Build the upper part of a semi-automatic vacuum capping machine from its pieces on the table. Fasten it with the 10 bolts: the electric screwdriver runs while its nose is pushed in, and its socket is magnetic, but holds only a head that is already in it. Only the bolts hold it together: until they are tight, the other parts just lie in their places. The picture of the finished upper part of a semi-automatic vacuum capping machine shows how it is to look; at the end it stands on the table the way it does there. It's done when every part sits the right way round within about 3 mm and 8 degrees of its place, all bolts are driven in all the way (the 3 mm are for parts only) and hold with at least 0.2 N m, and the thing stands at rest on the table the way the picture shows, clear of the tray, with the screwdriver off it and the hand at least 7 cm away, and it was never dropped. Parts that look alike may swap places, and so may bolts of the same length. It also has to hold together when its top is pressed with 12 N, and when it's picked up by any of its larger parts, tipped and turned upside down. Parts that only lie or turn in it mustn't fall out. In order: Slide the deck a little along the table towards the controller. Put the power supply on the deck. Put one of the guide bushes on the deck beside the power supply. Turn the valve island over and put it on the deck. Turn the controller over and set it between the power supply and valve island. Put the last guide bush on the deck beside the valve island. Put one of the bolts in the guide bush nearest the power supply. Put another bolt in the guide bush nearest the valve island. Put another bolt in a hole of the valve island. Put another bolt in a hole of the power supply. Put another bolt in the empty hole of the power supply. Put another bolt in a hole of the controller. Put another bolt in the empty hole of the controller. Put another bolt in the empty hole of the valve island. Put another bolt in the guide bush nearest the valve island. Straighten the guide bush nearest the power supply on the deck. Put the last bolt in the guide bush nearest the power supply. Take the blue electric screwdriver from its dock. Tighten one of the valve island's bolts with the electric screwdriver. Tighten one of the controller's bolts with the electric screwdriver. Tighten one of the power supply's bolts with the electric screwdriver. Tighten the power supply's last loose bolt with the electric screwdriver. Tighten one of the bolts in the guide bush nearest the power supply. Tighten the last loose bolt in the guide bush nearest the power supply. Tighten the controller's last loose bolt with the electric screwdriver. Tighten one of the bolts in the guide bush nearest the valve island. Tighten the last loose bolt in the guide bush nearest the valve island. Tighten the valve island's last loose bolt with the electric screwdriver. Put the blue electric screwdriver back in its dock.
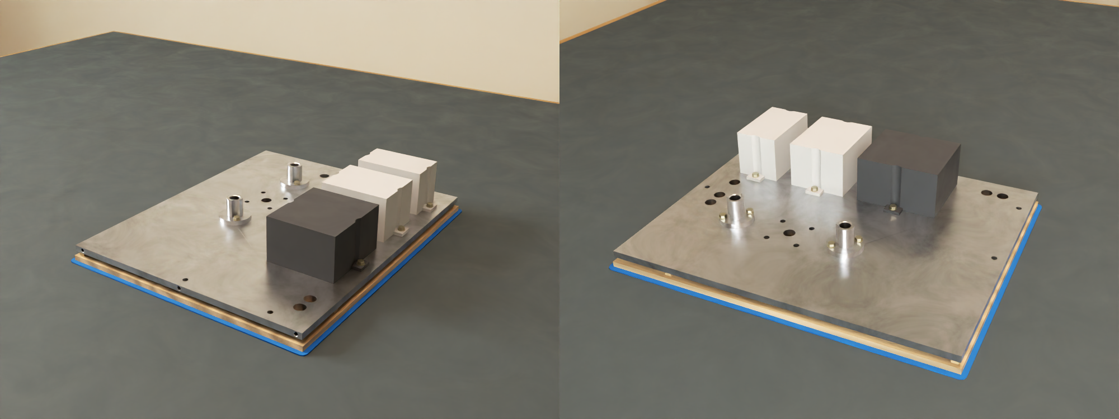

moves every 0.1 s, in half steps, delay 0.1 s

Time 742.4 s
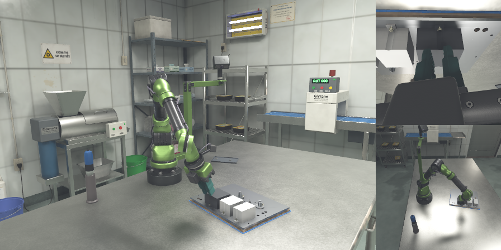C510 R518606495535589531424508564016e470508532

R561474538484436487500
R561474541486436486500
R559474543486436486503
R556476545487436487500
R555478547489436486500e516504499
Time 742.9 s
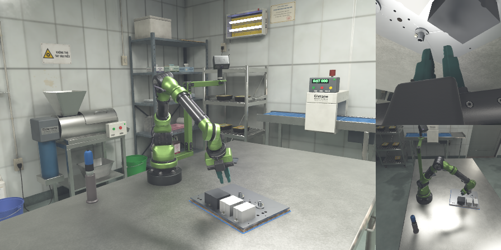C510 R534599505525590536403523510016e475507534

R554482548490436484500
R549486550493436484497
R549492552494434486500
R548498554497436486500
R548498557499436484500
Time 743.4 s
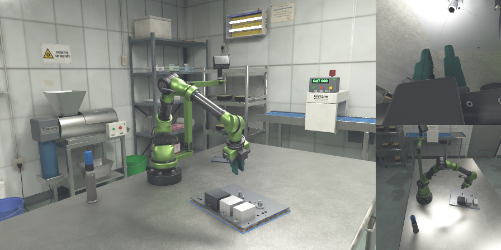C510 R548596519513590541419534452019e481509533

R547500558499436484500
R544500561500436483500
R539500562500436483500
R538500564503436483500e534524489
R535500567503436483500
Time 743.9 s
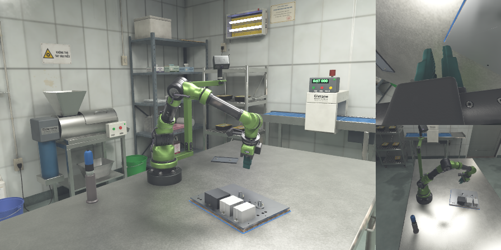C510 R560595535501590544466542416014e490513530

R532500567506436483500
R531500568506436483500
R530500569506436483500
R527498572507438482500
R524500572509438483500
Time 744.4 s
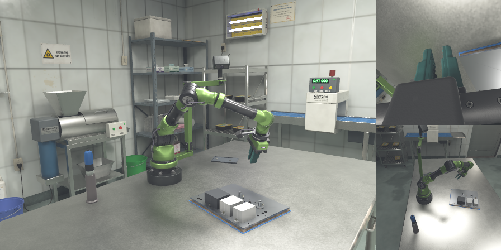C510 R569595553487588545526547415014e501519529

R520500574509436483500
R517498576511436483500e544526513
R513498578513438484500
R511500576513438484500
R508500579513436484500
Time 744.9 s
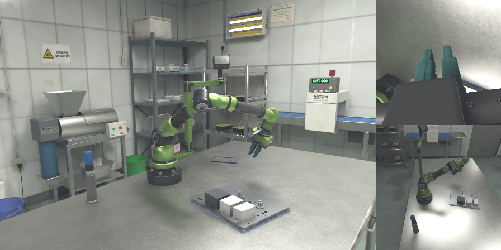C510 R573595573475587542574546450014e513526533

R505500579513436484500
R501500581516438484500
R498500581517438486500
R496502581517438489500
R490502581518438490500
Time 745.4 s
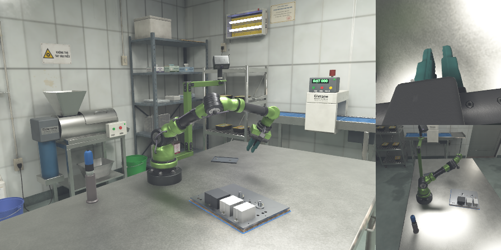C510 R574595595463586535593537506014e525531542

R487506581520438492500e537528543
R483510579520438492500
R483512565517450494500
R491508534508474497500
R499502510503494500500
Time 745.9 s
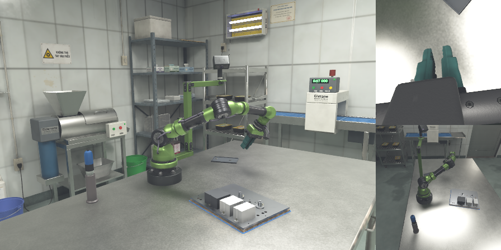C510 R571597614453584527578526557014e534537554

hold
hold
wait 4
R494506514503488500500
R483516545513466499500
R473526572520446500500
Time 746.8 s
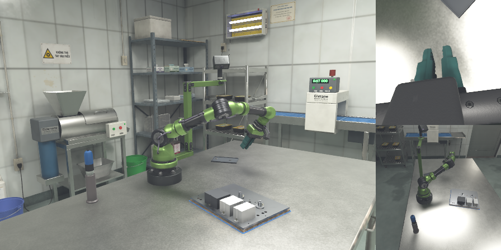C510 R571597614453584527578525558014e535538556

R466530579523440500500
R462534578523440503500
R457536576523442503500
R459540569521448504500e517544562
R467542555518458504500
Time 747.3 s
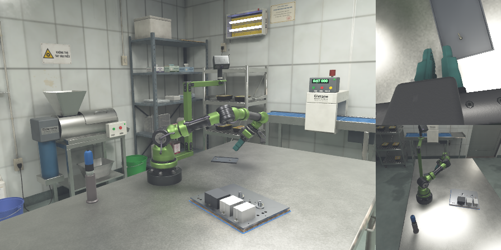C510 R562606635440579514535510593014e542547573

R477542540514472503500
R486538523508484503500
R494528508504492501500
R499516501
R500508500
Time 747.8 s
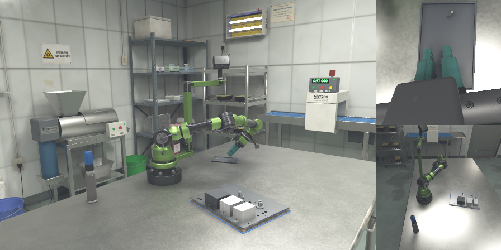C510 R556616645435576507511500599014e544556583

hold
hold
hold
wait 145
R500498500
R500494500500500497500
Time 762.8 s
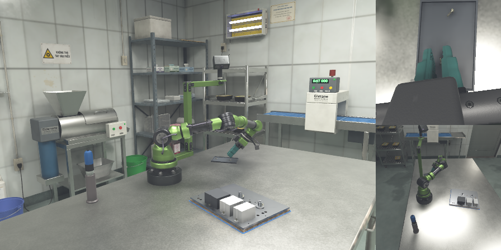C510 R556617645435576507511500599014e544556583

R497490500500498494500
R497490500500498494500
R499496499500498492500
R499506499500498492500
R500512500
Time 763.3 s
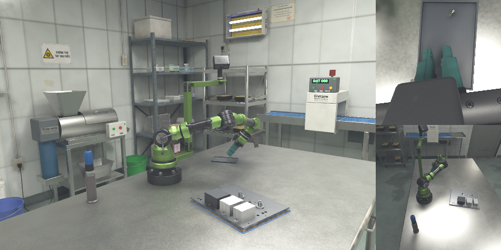C510 R556615645439579506510500600014e544553581

R500512500
R500508500
hold
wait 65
R500502500499500499500
R500504500
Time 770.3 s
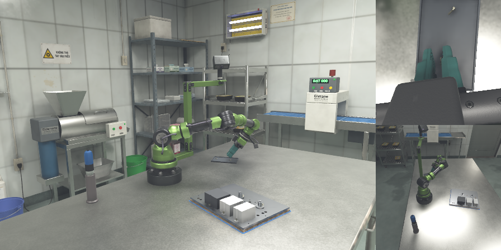C510 R555618644440580506509500600014e544554581

R500510500
R500518500500504500500
R500520500
R500516500
R500512500
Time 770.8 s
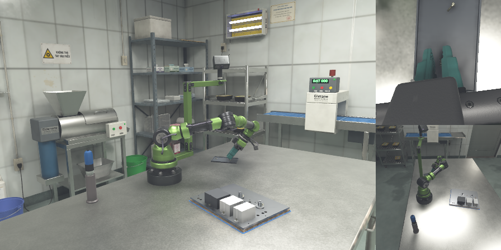C510 R556621644441581506511500599014e544555580

R500508500
hold
hold
R500500500500502500486
hold
